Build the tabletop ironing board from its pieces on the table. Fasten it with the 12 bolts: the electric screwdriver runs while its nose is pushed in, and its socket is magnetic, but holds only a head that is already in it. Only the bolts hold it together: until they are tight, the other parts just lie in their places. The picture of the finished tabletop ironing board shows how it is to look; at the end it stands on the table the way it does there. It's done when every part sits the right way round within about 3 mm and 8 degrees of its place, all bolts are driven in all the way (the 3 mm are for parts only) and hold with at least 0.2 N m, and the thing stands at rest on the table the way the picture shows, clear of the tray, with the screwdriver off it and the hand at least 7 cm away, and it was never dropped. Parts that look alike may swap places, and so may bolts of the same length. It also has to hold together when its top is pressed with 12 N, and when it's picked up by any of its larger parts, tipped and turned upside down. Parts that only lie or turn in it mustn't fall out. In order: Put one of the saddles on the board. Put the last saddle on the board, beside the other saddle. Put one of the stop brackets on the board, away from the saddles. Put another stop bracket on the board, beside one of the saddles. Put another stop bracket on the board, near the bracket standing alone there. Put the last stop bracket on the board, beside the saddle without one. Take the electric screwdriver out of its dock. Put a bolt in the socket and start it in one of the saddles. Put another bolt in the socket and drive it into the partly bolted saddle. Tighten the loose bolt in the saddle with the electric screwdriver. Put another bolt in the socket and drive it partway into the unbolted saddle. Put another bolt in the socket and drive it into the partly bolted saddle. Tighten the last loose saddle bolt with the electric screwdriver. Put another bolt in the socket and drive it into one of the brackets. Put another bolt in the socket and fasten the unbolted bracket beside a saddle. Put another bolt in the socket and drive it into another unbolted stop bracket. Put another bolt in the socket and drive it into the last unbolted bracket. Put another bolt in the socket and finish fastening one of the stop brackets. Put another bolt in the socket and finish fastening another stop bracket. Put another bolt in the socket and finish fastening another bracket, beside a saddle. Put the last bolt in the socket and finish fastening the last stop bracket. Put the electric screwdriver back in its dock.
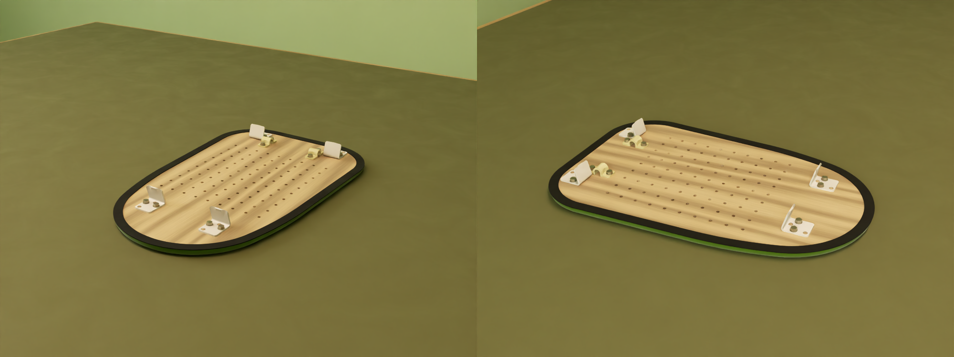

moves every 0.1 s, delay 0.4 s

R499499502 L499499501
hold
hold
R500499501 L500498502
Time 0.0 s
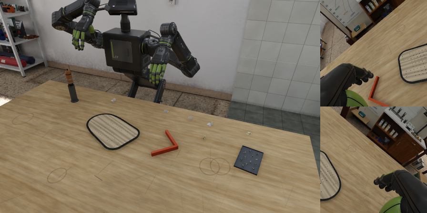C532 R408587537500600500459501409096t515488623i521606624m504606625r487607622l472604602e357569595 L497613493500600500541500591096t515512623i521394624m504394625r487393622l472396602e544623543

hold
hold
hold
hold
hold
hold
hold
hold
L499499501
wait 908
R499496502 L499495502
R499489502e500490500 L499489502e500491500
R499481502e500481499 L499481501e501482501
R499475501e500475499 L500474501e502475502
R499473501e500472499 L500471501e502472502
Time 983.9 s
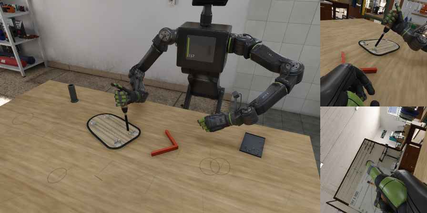C532 R459625466518461409402492484000t566595580i521534569m505530561r489528562l471544574e464653585 L553662467468564570593507536003t518466606i518440608m506457574r490460566l479461560e648603476

R513500478513500505500
R510501482510500504500
R506503490506500503500
R502503498
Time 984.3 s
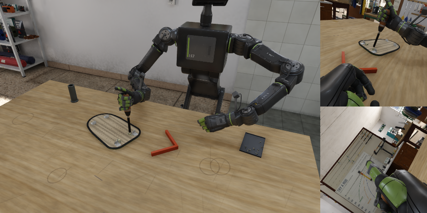C532 R466627453520483404402488482000t566595580i521534569m505530561r489528562l471544574e464651576 L553662467468564570593507536003t518466606i518440608m506457574r490460566l479461560e648603476

R499501501
R499499501501500500500
hold
hold
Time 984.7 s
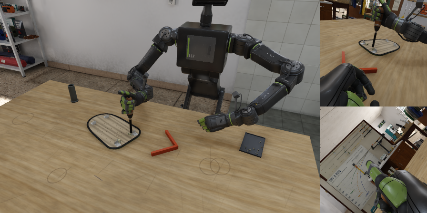C532 R468629448521493402403486481000t566595580i521534569m505530561r489528562l471544574e464649571 L553662467468564570593507536003t518466606i518440608m506457574r490460566l479461560e648603476

hold
hold
hold
hold
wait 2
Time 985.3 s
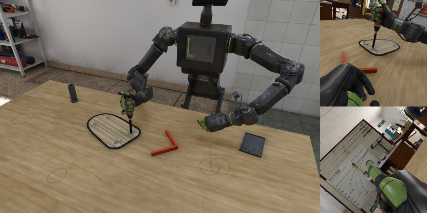C532 R468629448521493402403486481000t566595580i521534569m505530561r489528562l471544574e464649571 L553662467468564570593507536003t518466606i518440608m506457574r490460566l479461560e648603476

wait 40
R500499502
R500500502
R499503501
R499505501
R500504501
hold
hold
hold
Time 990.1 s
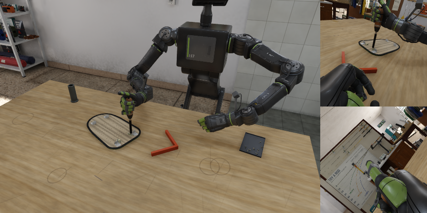C532 R468630448521493402403486481000t566595580i521534569m505530561r489528562l471544574e464650571 L553662467468564570593507536003t518466606i518440608m506457574r490460566l479461560e648603476

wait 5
R500498501
hold
hold
R500499501
R500501502
R501502502e498499500
hold
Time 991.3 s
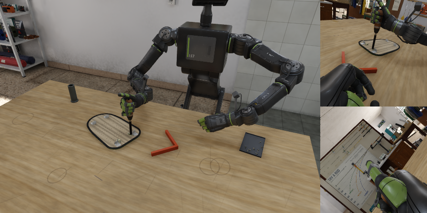C532 R468631448521493402403486481000t566595580i521534569m505530561r489528562l471544574e464650571 L553662467468564570593507536003t518466606i518440608m506457574r490460566l479461560e648603476

R501499501
R500499501
hold
R500499500
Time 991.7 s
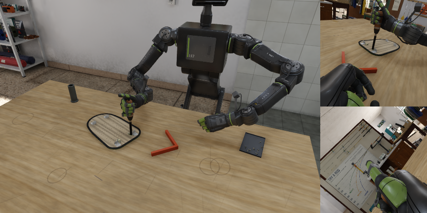C532 R468632448521493402403486480000t566595580i521534569m505530561r489528562l471544574e464650571 L553662467468564570593507536003t518466606i518440608m506457574r490460566l479461560e648603476

hold
R501498500
hold
hold
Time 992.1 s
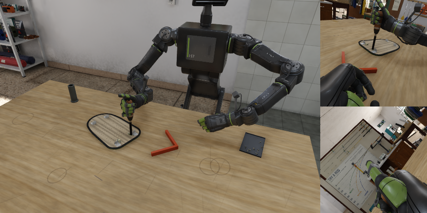C532 R468632448521493402403486481000t566595580i521534569m505530561r489528562l471544574e464650571 L553662467468564570593507536003t518466606i518440608m506457574r490460566l479461560e648603476

hold
hold
hold
hold
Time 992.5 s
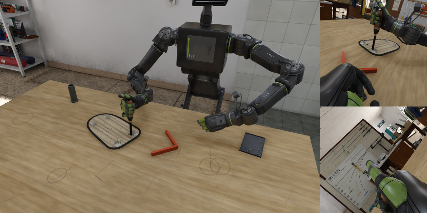C532 R468632448521493402403486480000t566595580i521534569m505530561r489528562l471544574e464650571 L553662467468564570593507536003t518466606i518440608m506457574r490460566l479461560e648603476

hold
hold
hold
hold
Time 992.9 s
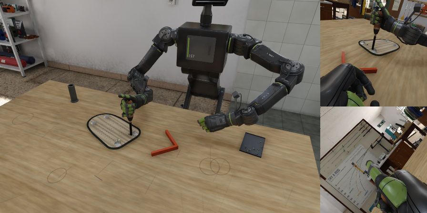C532 R468632448521493402403486480000t566595580i521534569m505530561r489528562l471544574e464650571 L553662467468564570593507536003t518466606i518440608m506457574r490460566l479461560e648603476

hold
hold
hold
hold
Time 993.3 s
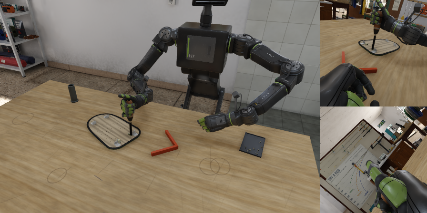C532 R468632448521493402403486480000t566595580i521534569m505530561r489528562l471544574e464650571 L553662467468564570593507536003t518466606i518440608m506457574r490460566l479461560e648603476

hold
hold
hold
hold
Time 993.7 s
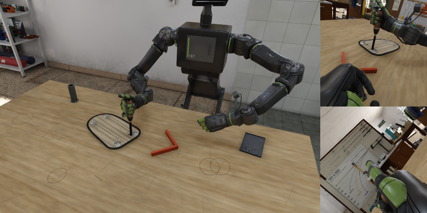C532 R468632448521493402403486480000t566595580i521534569m505530561r489528562l471544574e464650571 L553662467468564570593507536003t518466606i518440608m506457574r490460566l479461560e648603476

hold
hold
hold
hold
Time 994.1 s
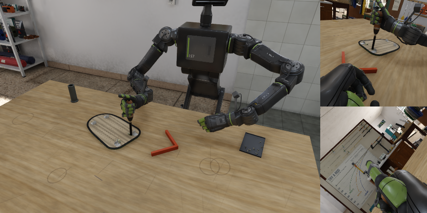C532 R468632448521493402403486480000t566595580i521534569m505530561r489528562l471544574e464650571 L553662467468564570593507536003t518466606i518440608m506457574r490460566l479461560e648603476

hold
hold
hold
hold
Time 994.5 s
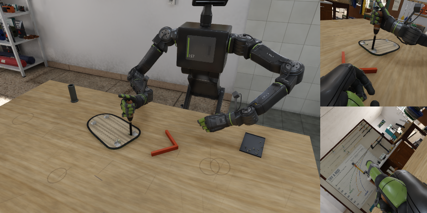C532 R468632448521493402403486480000t566595580i521534569m505530561r489528562l471544574e464650571 L553662467468564570593507536003t518466606i518440608m506457574r490460566l479461560e648603476

hold
hold
hold
hold
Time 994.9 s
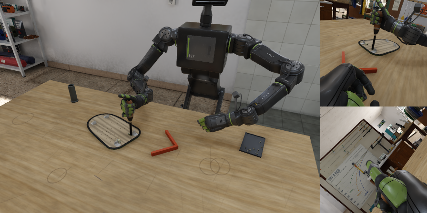C532 R468632448521493402403486480000t566595580i521534569m505530561r489528562l471544574e464650571 L553662467468564570593507536003t518466606i518440608m506457574r490460566l479461560e648603476

hold
hold
hold
hold
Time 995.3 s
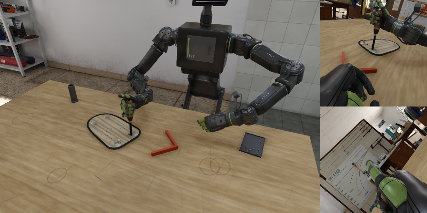C532 R468632448521493402403486480000t566595580i521534569m505530561r489528562l471544574e464650571 L553662467468564570593507536003t518466606i518440608m506457574r490460566l479461560e648603476

hold
hold
hold
hold
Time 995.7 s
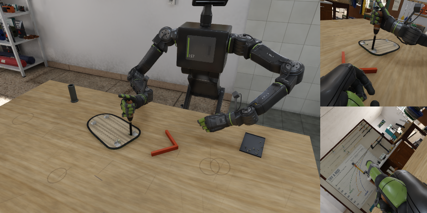C532 R468632448521493402403486480000t566595580i521534569m505530561r489528562l471544574e464650571 L553662467468564570593507536003t518466606i518440608m506457574r490460566l479461560e648603476

hold
R501499502
R501500502
hold
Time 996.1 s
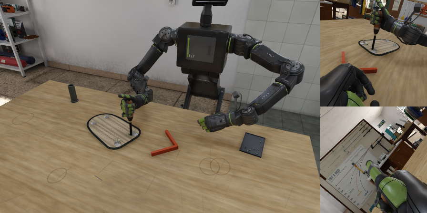C532 R468632448521493402403486480000t566595580i521534569m505530561r489528562l471544574e464650571 L553662467468564570593507536003t518466606i518440608m506457574r490460566l479461560e648603476

hold
hold
hold
hold
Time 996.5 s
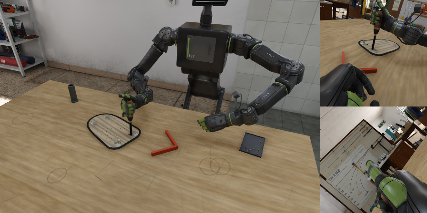C532 R469632448521493402403485480000t566595580i521534569m505530561r489528562l471544574e464650571 L553662467468564570593508536003t518466606i518440608m506457574r490460566l479461560e648603476

hold
hold
hold
hold
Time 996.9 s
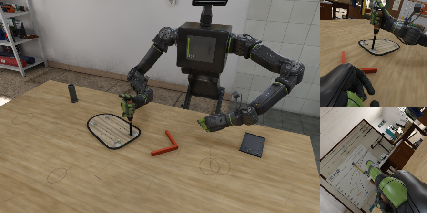C532 R469633448521493402403485480000t566595580i521534569m505530561r489528562l471544574e464650571 L553662467468564570593508536003t518466606i518440608m506457574r490460566l479461560e648603476

hold
hold
hold
hold
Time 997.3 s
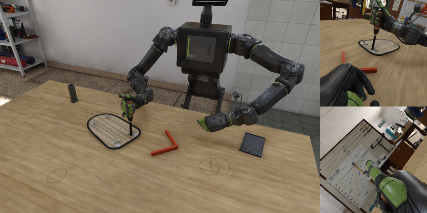C532 R469633448521494402403485480000t566595580i521534569m505530561r489528562l471544574e464650571 L553662467468564570593508536003t518466606i518440608m506457574r490460566l479461560e648603476

hold
hold
hold
hold
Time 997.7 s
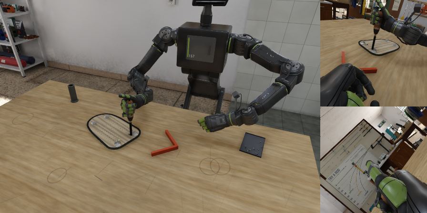C532 R469633448521494402403485480000t566595580i521534569m505530561r489528562l471544574e464650571 L553662467468564570593508536003t518466606i518440608m506457574r490460566l479461560e648603476

hold
hold
hold
hold
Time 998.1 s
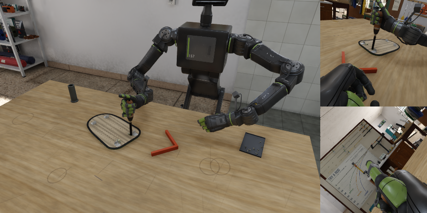C532 R469633448521494402403485480000t566595580i521534569m505530561r489528562l471544574e464650571 L553662467468564570593508536003t518466606i518440608m506457574r490460566l479461560e648603476

hold
hold
hold
hold
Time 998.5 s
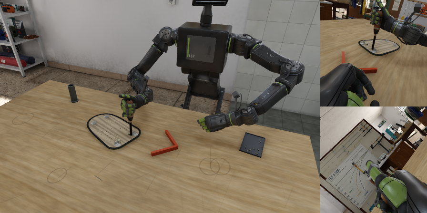C532 R469633448521494402403485480000t566595580i521534569m505530561r489528562l471544574e464650571 L553662467468564570593508536003t518466606i518440608m506457574r490460566l479461560e648603476

hold
hold
hold
hold
